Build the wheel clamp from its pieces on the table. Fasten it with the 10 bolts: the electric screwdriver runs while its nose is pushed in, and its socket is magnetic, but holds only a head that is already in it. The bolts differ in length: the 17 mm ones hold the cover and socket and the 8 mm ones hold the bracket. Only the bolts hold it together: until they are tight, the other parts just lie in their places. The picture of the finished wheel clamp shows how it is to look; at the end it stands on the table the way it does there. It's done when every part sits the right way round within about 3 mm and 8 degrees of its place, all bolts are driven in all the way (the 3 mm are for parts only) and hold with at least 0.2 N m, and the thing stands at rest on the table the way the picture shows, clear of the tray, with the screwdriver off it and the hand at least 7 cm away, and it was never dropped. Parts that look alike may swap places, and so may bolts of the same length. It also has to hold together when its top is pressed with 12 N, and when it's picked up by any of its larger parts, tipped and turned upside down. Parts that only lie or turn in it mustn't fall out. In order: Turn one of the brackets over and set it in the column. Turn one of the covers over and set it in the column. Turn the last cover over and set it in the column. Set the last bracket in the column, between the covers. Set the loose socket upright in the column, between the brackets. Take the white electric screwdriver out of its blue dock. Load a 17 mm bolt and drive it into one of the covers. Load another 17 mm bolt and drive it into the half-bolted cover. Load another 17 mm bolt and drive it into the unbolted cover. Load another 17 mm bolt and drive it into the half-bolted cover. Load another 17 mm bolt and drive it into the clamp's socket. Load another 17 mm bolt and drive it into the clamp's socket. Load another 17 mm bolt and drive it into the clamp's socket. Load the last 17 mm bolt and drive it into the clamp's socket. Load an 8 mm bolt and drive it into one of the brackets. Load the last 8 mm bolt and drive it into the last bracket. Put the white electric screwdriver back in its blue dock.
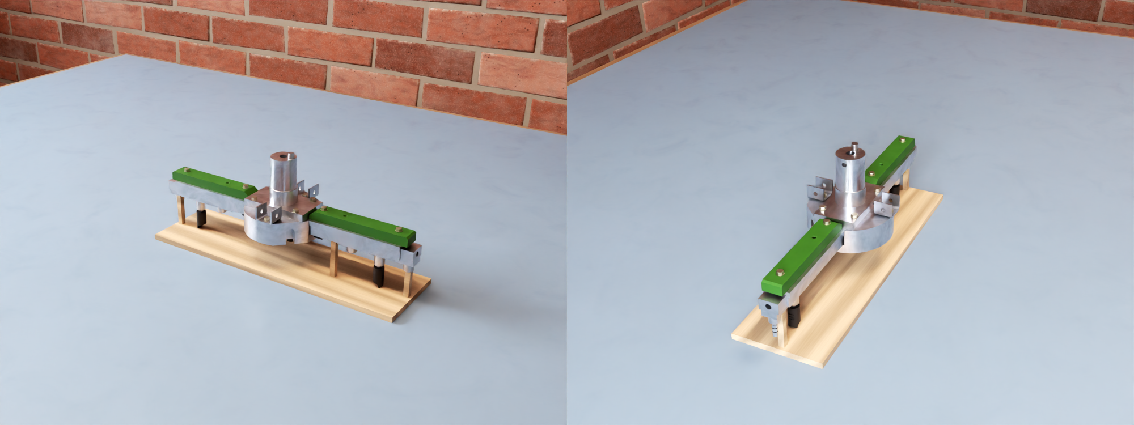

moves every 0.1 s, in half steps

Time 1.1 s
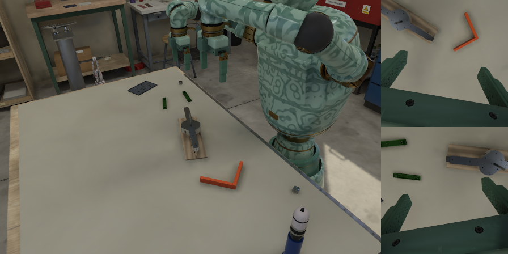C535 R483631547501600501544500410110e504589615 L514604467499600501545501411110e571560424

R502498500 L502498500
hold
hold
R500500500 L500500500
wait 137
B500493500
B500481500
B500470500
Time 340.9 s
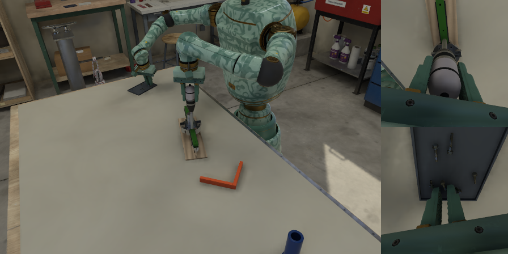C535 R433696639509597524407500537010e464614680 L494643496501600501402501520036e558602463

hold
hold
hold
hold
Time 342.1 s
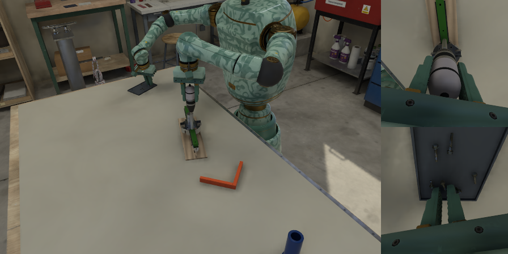C535 R433696639509597524407500537010e464614680 L494644496501600501402501520036e558602463

hold
hold
hold
hold
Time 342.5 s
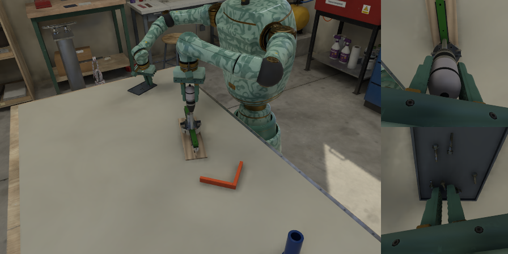C535 R433696639509597524407500537010e464614680 L494644496501600501402501520036e558602463

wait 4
R500502500500498500497
hold
hold
hold
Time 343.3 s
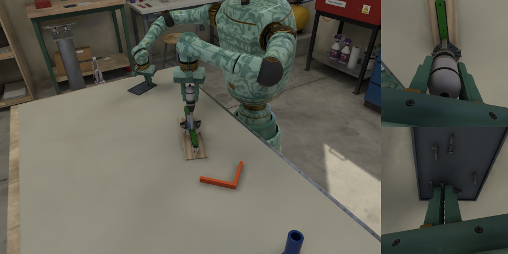C535 R433696639509597524407500536004e464614680 L494644496501600501402501520036e558602463

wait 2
R502502500500500500495
L500506500
hold
R500502500
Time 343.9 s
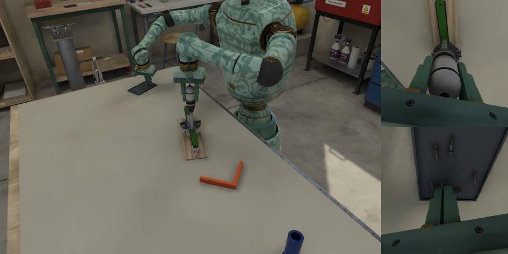C535 R433696639509597524407500536002e464614680 L494644496501600501402501520036e558602463

hold
hold
hold
hold
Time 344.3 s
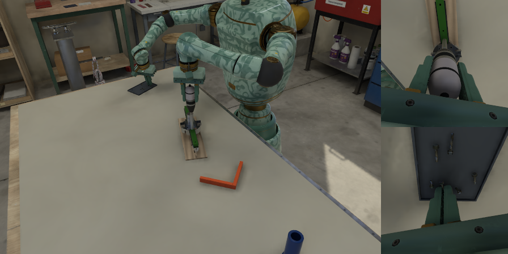C535 R433696639509597524407500536002e464614680 L494644496501600501402501520036e558602463

hold
hold
hold
hold
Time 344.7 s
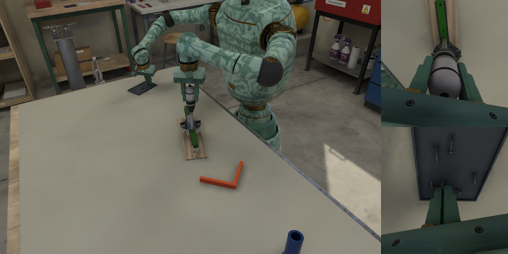C535 R433696639509597524407500536002e464614680 L494644496501600501402501520036e558602463

hold
hold
hold
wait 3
R500500500
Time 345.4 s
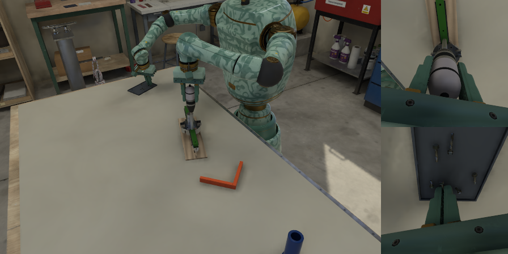C535 R433696639509597524407500536002e464614680 L494644496501600501402501520036e558603463

R502484500 L502506498
R502462496498500500500 L502510498
R511454468486494494500
R524460435470484485500
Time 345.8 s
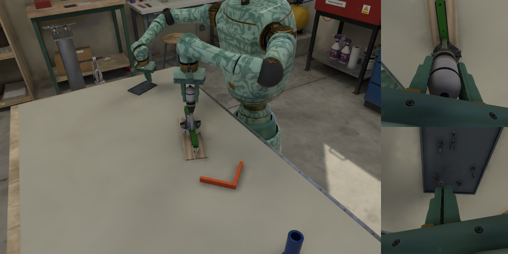C535 R434690636510598520406503535002e464611681 L494644496500600501402500520036e558603463

R531468407459478481500
R535476393451476481500
R537478387444476482500
R537478387442476484500
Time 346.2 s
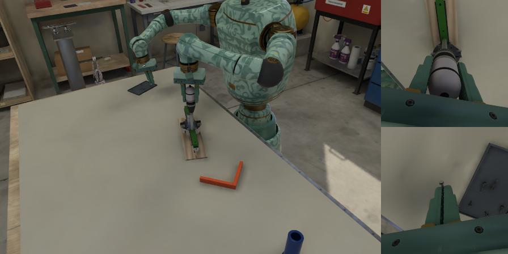C535 R441685614523597489404524513002e463614680 L494644495501600501402500520036e558603463

R537478387442476488500
R537478385442476490500e498528484
R535476387440478494500
R531472389438480498500 L502508500
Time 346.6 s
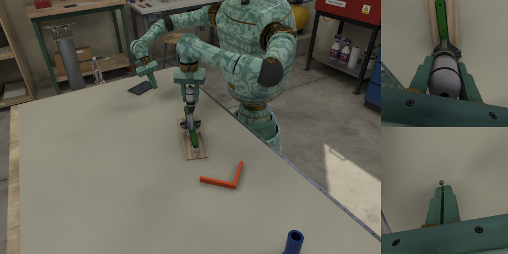C535 R449680589534583455406530483002e463620676 L494644495501600501402500520036e558603463

R531472389438484500500
R533472389438486502500
R533472391438488504500
R531474397442490506500
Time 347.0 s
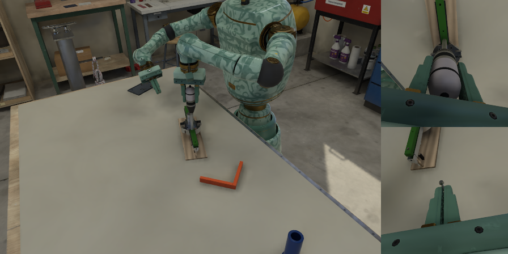C535 R456674565540557428409515461002e464631669 L494645496500600501402500520036e558603463

R524478417452494507500
R520484441466498505500
R511492466480500503500
hold
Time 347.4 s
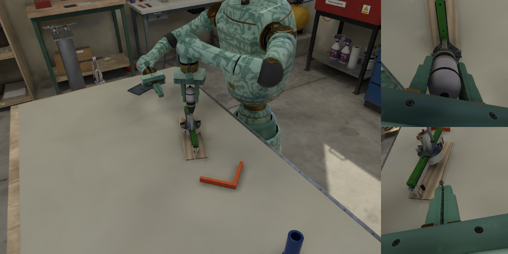C535 R460670551541538417410500456002e466640663 L494645496500600501402500520036e558603463

hold
hold
hold
hold
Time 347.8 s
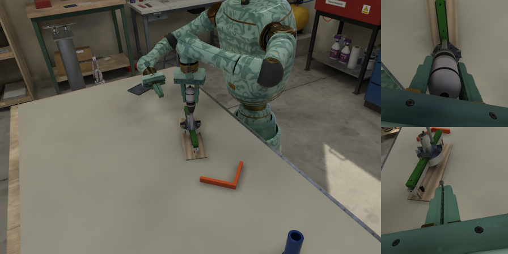C535 R460670551541537417410500456002e466641663 L494645496500600501402500520036e558603463

hold
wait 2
L502506498
hold
hold
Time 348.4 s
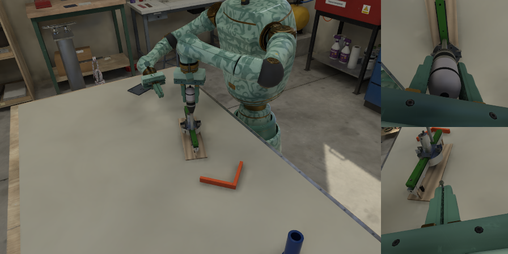C535 R460670551541537417410500456002e466641663 L494645495500600501402500520036e558603463

L500504500498498498500
L500500500498494498500
L502492500500492500500
L502478498500494500500
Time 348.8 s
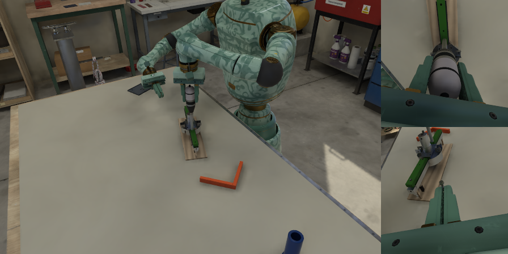C535 R460670551541537417410500456002e466641663 L494644496501600501401501516036e558603463

L502472500500496500500
L502478502
hold
hold
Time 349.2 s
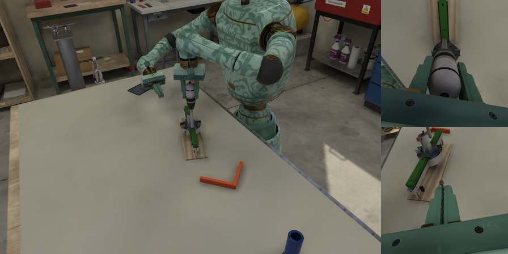C535 R460670550541537417410500456002e466641663 L494641496501600501401501515036e558601463

L500496500
hold
hold
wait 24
L502490500
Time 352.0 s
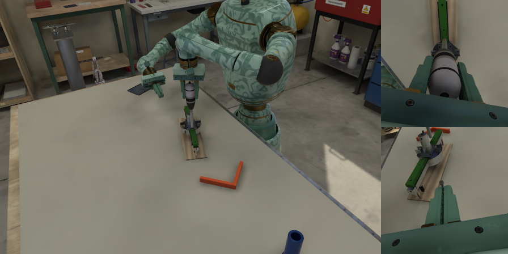C535 R460670550541537417410500456002e466641663 L494641495501600501401501515036e557601463

L502470500
L500452502
L498440506
L491440518
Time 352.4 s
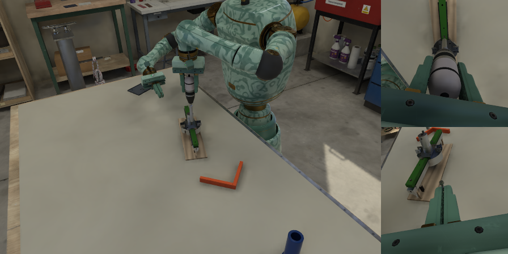C535 R460670550541537417410500456002e466641663 L494632496501600501401501515036e556596464

L477450541498498500500
L462466563498496500500
L452482577500494500500
L448490583500494502500
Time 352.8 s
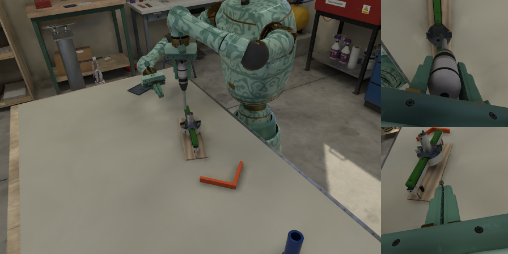C535 R460670550541537417410500456002e466641663 L486625508501600500401501512036e545590471

L448492585500496502500
L450490585500496502500e430500560
L450490585498494502500
L450492585
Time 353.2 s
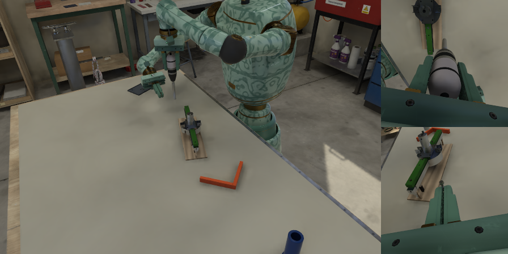C535 R460670550541537417410500456002e467640662 L475623526501600500400501508036e530589484

L448492585500496500500
L448492583500494502500
L452492579
L458494569500496502500
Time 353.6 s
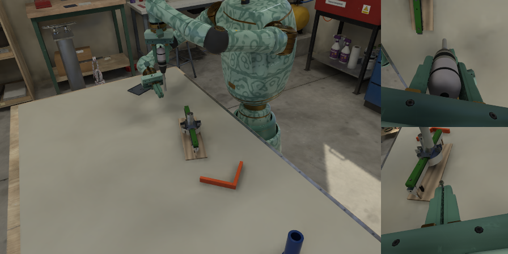C535 R460670550541537417410500456002e467640662 L464622544501600499400501505036e518587502

L469494551
L481496533500498502500
L492496514
hold
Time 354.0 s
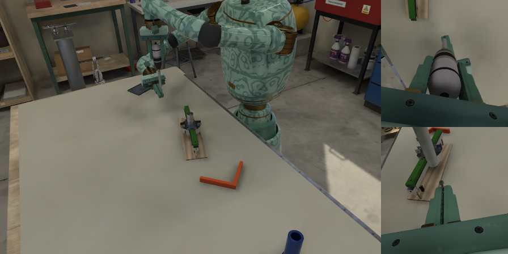C535 R460670550541537417410500456002e467640662 L459621552501600499400501503036e514586511

hold
L502498500
hold
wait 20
R500492500
